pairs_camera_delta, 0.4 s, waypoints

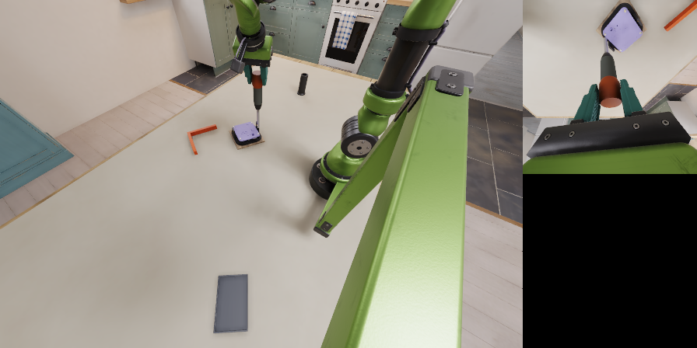R -13 -301 550, 8 23 97, -98 -17 12, 37. Camera 1297, 0 -59 -81

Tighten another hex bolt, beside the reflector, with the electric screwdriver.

position x=+1 y=+4 z=+8 rotation rx=+0.1 ry=+0.0 rz=+0.0 grip=-10
